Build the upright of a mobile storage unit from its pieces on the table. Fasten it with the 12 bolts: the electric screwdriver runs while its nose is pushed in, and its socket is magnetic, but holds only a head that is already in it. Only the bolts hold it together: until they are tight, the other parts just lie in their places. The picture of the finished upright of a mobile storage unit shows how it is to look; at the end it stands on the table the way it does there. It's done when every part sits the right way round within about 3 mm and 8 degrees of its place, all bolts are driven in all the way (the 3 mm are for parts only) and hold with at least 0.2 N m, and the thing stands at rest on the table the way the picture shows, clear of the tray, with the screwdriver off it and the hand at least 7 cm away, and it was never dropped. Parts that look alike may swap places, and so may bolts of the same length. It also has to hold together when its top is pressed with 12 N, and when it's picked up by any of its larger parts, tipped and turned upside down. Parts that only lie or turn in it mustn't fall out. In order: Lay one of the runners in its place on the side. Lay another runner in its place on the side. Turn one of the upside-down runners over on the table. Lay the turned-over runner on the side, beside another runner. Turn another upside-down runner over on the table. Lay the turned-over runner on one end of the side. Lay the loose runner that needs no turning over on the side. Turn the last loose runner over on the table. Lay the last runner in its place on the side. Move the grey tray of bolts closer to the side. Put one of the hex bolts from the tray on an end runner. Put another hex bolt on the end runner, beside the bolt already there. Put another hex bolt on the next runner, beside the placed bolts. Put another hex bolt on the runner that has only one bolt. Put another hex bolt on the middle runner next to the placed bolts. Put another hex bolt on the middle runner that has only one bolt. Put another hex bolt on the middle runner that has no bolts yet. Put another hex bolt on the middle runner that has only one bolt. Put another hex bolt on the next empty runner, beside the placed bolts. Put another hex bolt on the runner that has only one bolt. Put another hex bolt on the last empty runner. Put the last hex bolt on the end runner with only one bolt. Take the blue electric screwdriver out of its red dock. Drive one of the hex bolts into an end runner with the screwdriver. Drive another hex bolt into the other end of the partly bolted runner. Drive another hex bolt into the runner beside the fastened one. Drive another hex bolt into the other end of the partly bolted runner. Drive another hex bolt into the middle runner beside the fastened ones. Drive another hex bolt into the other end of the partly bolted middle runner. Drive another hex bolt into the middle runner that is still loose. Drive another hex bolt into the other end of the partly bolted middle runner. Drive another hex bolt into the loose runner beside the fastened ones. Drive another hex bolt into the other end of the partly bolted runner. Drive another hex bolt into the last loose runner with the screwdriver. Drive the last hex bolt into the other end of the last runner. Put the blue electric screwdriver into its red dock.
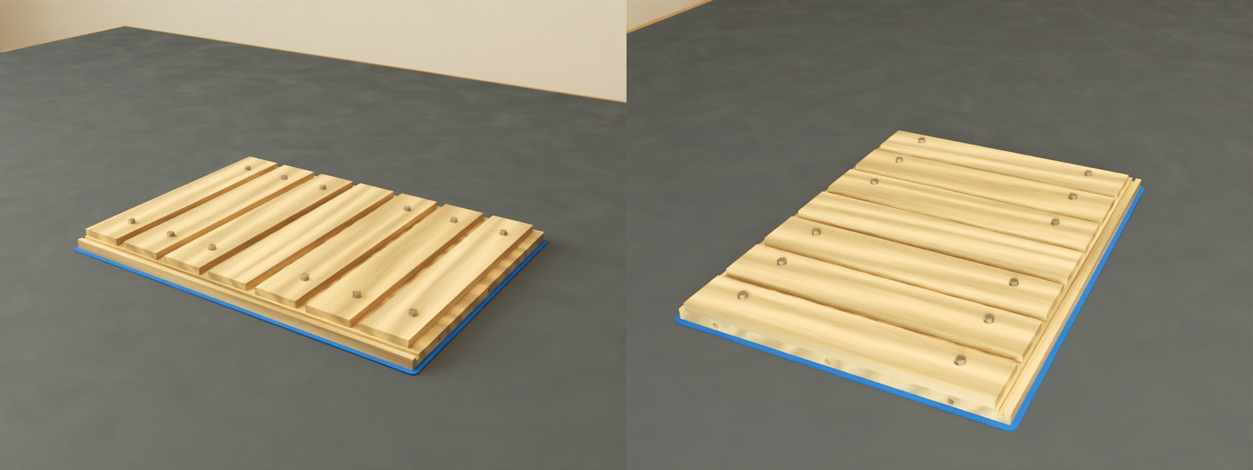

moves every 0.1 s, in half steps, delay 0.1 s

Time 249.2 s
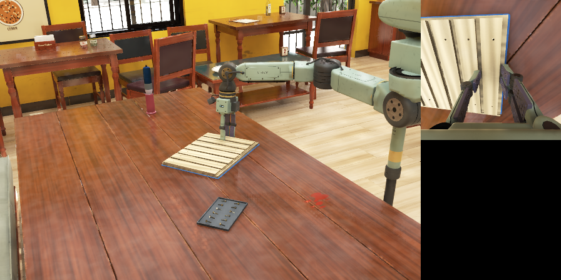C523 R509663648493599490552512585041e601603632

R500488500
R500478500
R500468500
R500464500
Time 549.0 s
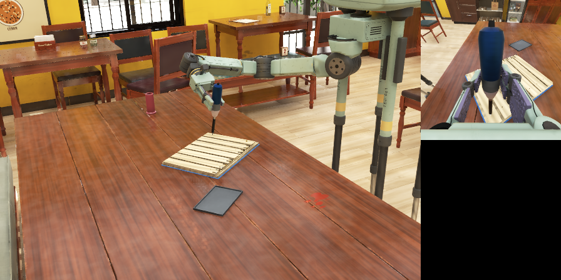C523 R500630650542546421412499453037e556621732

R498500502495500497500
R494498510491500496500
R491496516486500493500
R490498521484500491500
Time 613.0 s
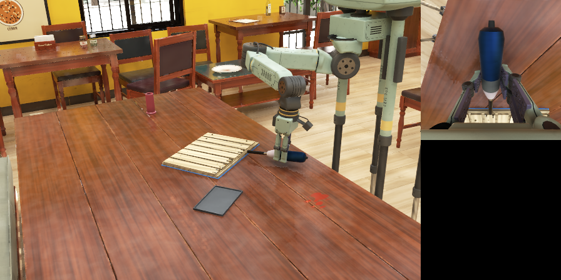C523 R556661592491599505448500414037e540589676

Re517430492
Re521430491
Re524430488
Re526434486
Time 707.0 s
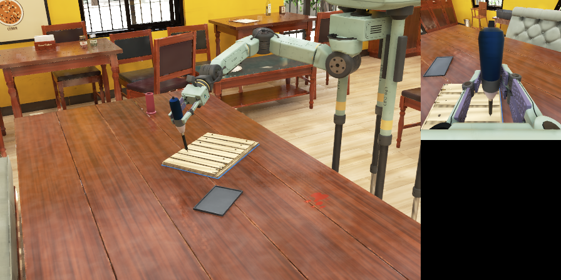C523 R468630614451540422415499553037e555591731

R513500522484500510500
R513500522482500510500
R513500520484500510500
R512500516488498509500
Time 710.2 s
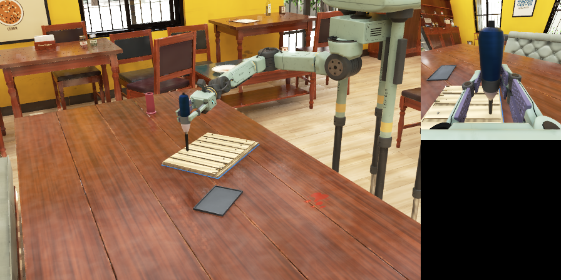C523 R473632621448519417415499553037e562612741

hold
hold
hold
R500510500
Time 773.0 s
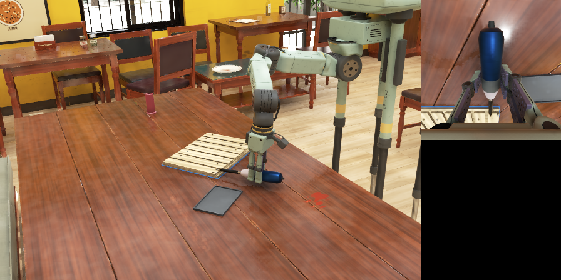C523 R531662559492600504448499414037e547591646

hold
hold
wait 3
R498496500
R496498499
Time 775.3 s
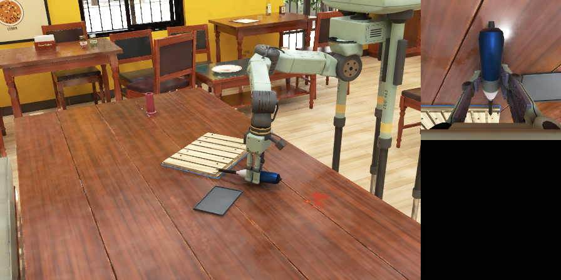C523 R530662560491599505448500414037e546591646

hold
hold
hold
hold
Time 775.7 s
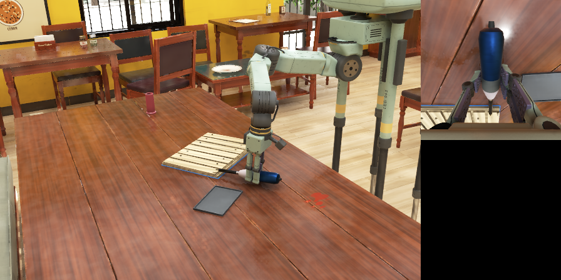C523 R530662560491599505448499414037e546591646

hold
hold
R495500503
R497498503
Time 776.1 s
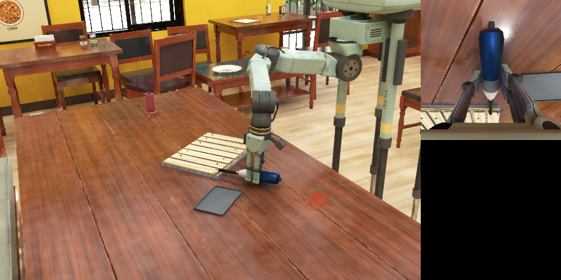C523 R530662560491599505448499414037e546591646

R498490498498502498500
R499478494497504495500
R495460487491510490500
R487440478485520481500
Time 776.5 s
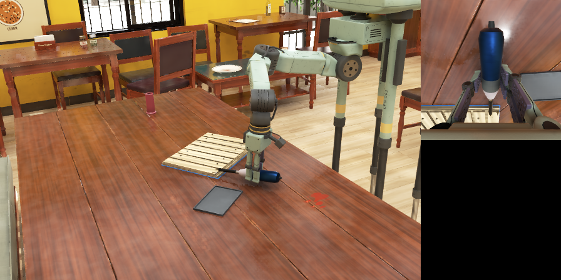C523 R529660559494600503446500416037e546590647

R472430478480530476500
R457434481475536473500
R447444483471540474500
R438450487470544474500
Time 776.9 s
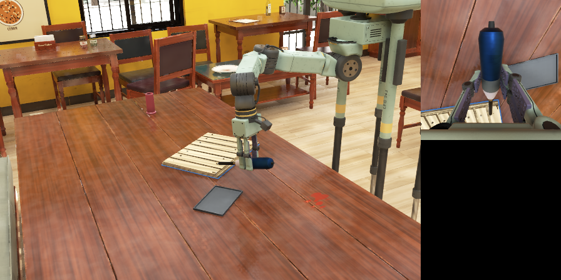C523 R522646555512598486428499431037e545591649

R437456494468546478500
R439460504465546483500
R439460512463546484500e476508583
R441462520462544486500
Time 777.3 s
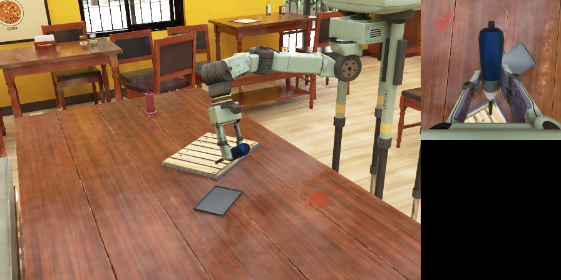C523 R509637554517589457408498460037e541594661

R444464523461546490500
R448470532460546495500
R455472537460544497500
R462474539461544501500
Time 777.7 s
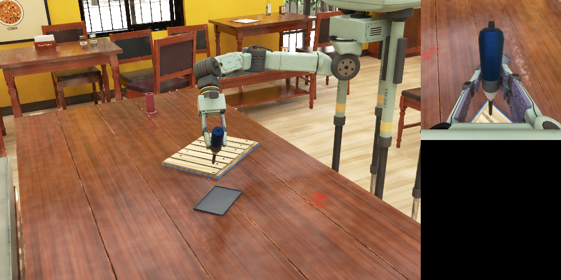C523 R496630560503571430400498494037e539598684

R472478539462542503500
R483486541466536504500
R490496535474526504500
R497502521482514504500
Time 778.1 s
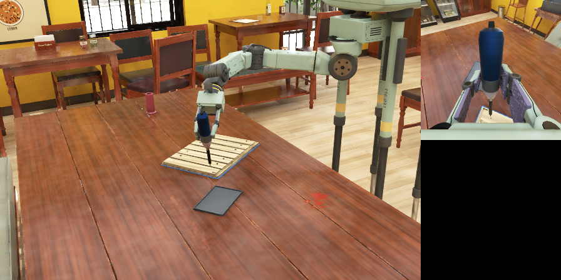C523 R491627567480551417403499522037e541599701

R500504510490506502500
R503502505
hold
R500498500
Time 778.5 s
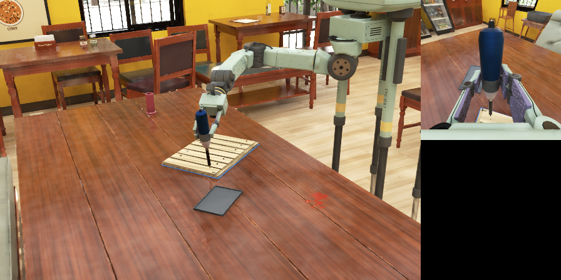C523 R490628571474544414404499529037e542599706

hold
hold
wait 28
R501498504
R501502506
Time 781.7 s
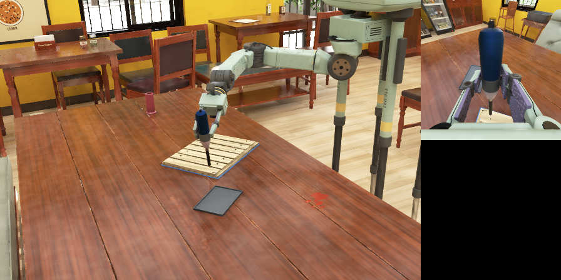C523 R490628571474544414404499529037e542599706

R502504508
R504506507
R504506509
R504504507
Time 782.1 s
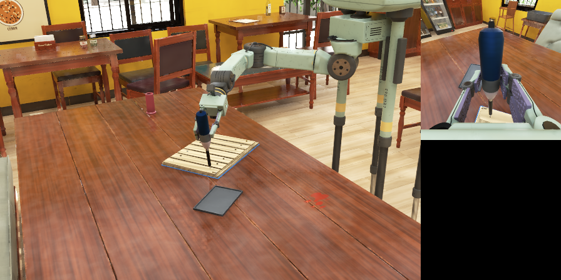C523 R491629572474544414404499529037e543599708

R501502506
R500502502
R500502502
R500504502
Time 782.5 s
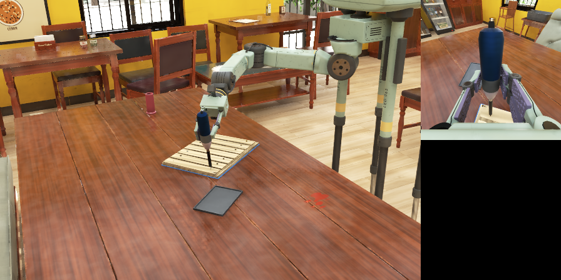C523 R491630573474544414404499529037e543600709

R498502502
R496502501
hold
R504500499
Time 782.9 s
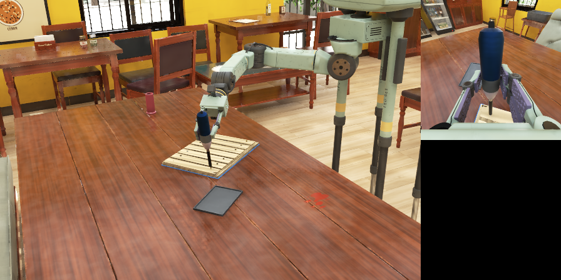C523 R491630573474544414404500529037e543600708

R504498499
R498498498
hold
R500498498
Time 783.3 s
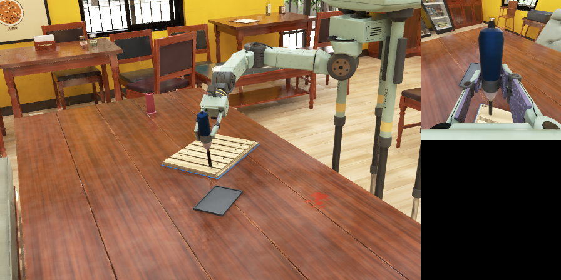C523 R491630573474544414404499529037e543600708

R502498498
R501498496
R500498498496500501500
R500498500494500501500
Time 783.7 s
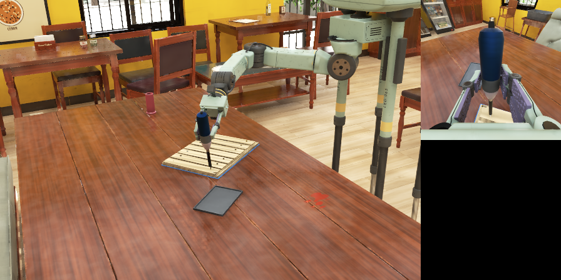C523 R491630572474544414404499529037e543599708

R502496508492500502500
R506496517487500505500
R507498523483500506500
R508500525480498504500
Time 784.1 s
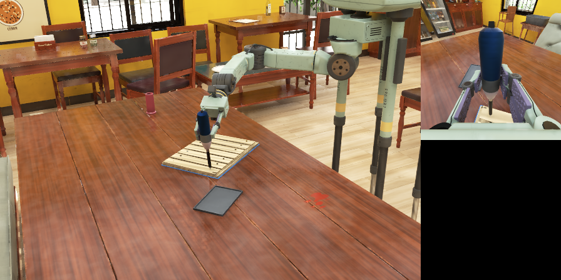C523 R492630575473537411404499529037e544604713

R508498525480498504500
R508500525483500506500
R509502521485500505500
R506504517488500503500
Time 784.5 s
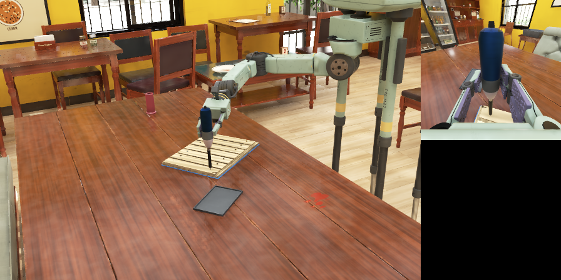C523 R493630580472524407404499529037e548615720

R502502510492500502500
hold
hold
R500500502
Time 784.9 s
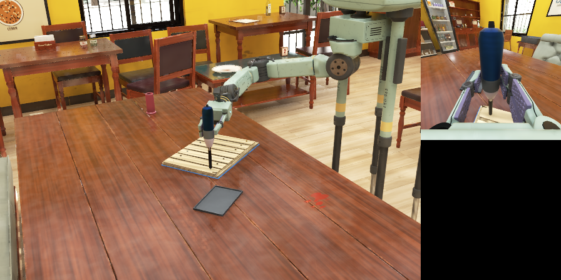C523 R494631582472519406404499529037e549619722

hold
Re500510500
R500502500
R500504500
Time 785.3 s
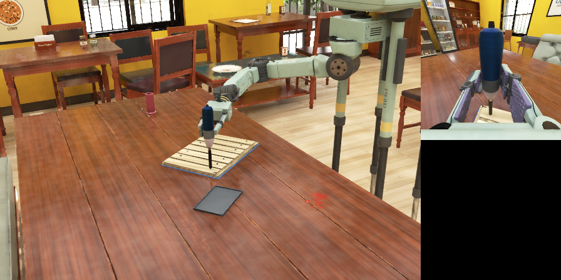C523 R494631582472518406404499529037e549621722

R500506500
R500508500
R500510500
R500512500
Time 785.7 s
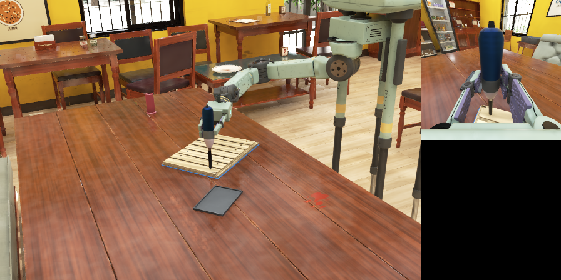C523 R494631582472518406404499529037e549621722

hold
R498510500
hold
R500510498
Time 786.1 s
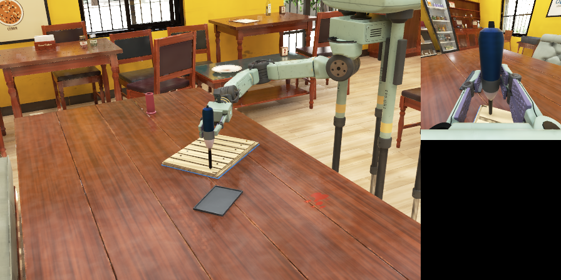C523 R494632582472518406404499529037e550622722

hold
hold
hold
R500510500
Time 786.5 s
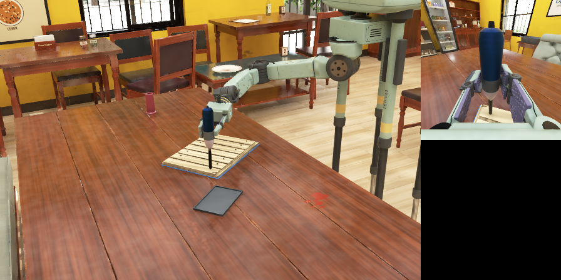C523 R494632582472518406404499529037e549622722

hold
hold
hold
hold
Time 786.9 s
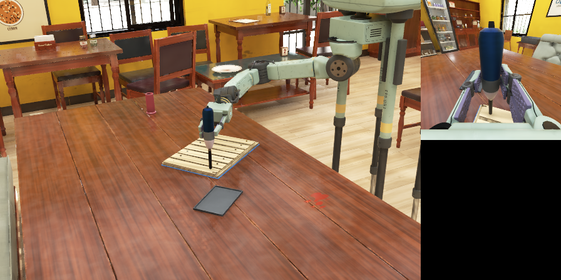C523 R494632582472518406404499529037e550622722

hold
R498510500
hold
R500510500
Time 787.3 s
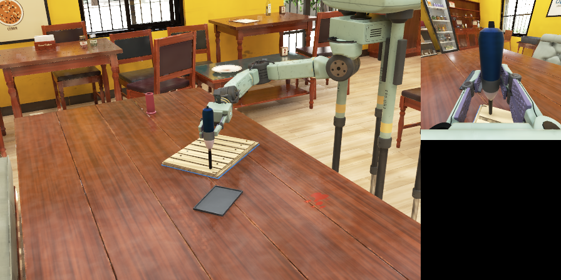C523 R494632582472518406404499529037e550623722

hold
hold
hold
R500510500
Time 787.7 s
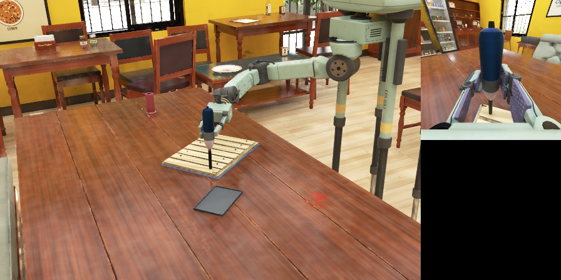C523 R494633582472518406404499529037e550623722

hold
R500510498
R500510498
hold
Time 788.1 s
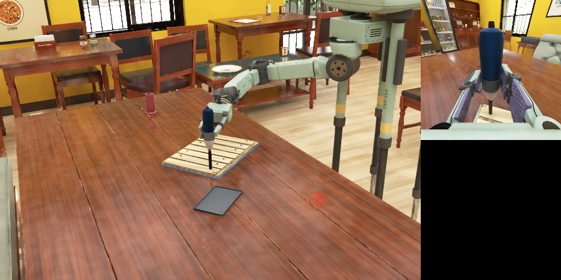C523 R494633582472518406404499529037e550622722

R500510500
hold
R500512500
hold
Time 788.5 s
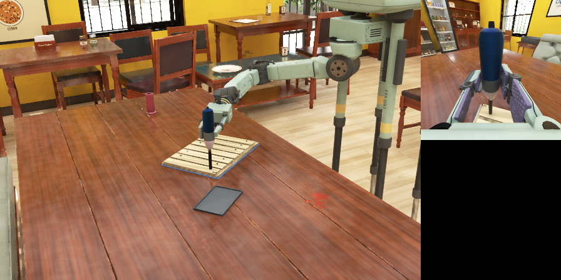C523 R494633582472518406404499529037e550623722

hold
hold
hold
hold
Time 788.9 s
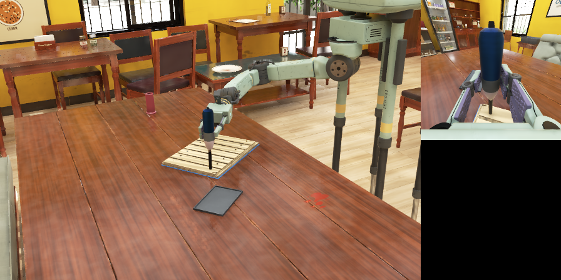C523 R494633582472518406404499529037e550623722

hold
hold
hold
hold
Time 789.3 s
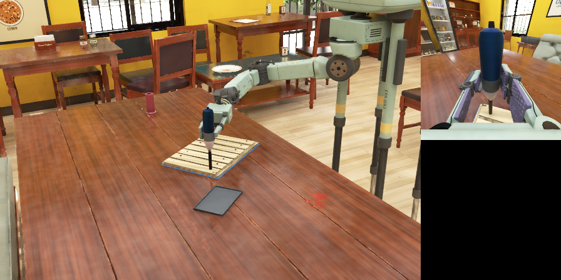C523 R494633582472518406404498528037e550624722

hold
hold
hold
hold
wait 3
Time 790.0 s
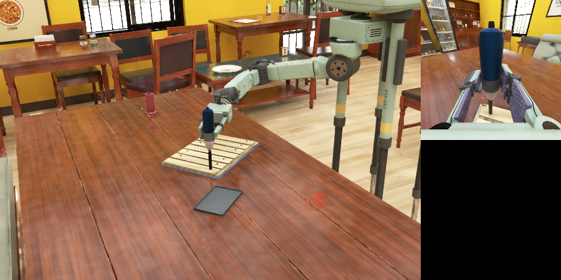C523 R494633582472518406404499529037e550623722

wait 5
R500506500
R500500500
R500492498
R499484496504498499500
R500474490510492498500
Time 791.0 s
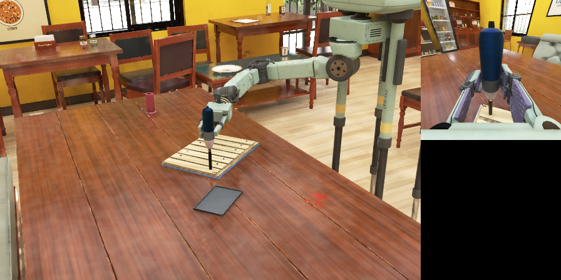C523 R494632582472520406404499528037e549621721

R501466479516486496500
R506476464526476496500
R509490451534470496500
R518500443538464497500
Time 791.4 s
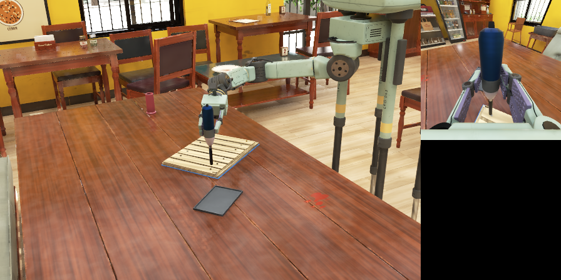C523 R495628574489538408401498511037e544617710

R524506441541462501500
R530512444542462503500
R537516446543462507500
R545520453543462511500
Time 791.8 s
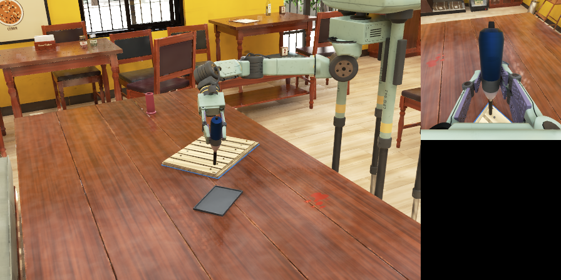C523 R501630562513566426402498481037e538605684

R552522457544462513500
R556528465540462515500
R557532471539462520500
R559536480538462524500
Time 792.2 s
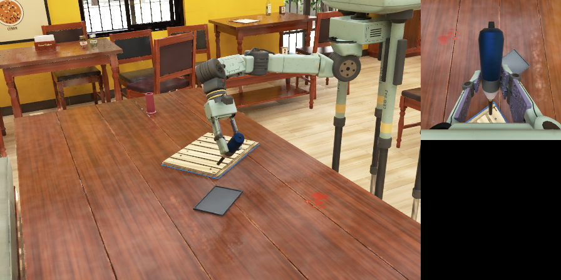C523 R513637554522587457412498452037e541595659

R559538489536462525500
R558544495535462527500
R557548499533460529500
R551552507529464530500
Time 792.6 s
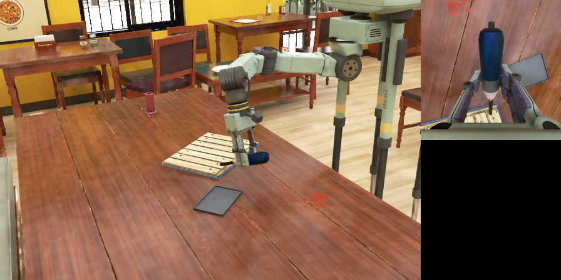C523 R526647552511599487431498428037e547591646

R542556513525468529500
R528552514519476522500
R519542512514482515500
R510524508508490508500
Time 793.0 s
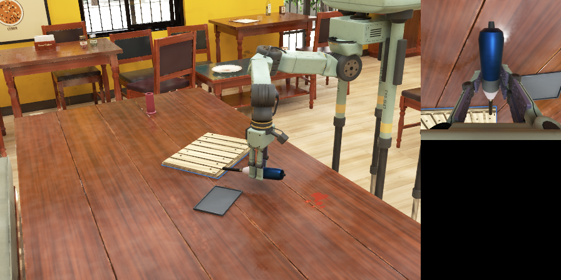C523 R533659554494600503446499416037e548591642

R505512505503496505500
hold
hold
hold
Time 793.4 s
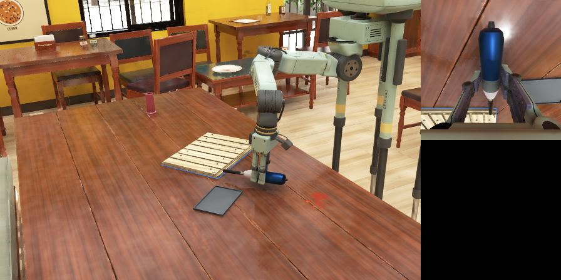C523 R533660555491600504448499415037e548591642

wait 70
R498498498
R493498497
R489500496
R483502496
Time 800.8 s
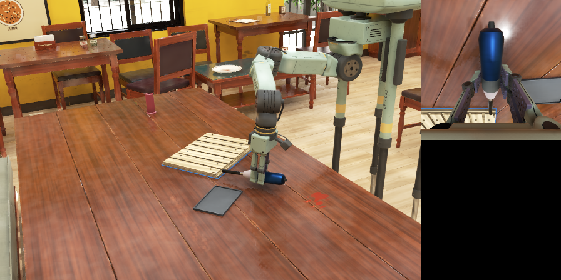C523 R532661555491600504448499415037e549592641

R483502496
R485500499
R490498502
R491498506
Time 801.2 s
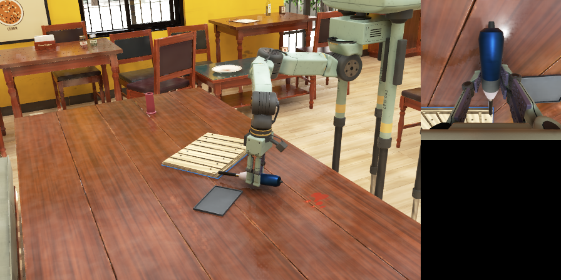C523 R529661554491600504448499415037e549593640

R493498506
R493498506
hold
hold
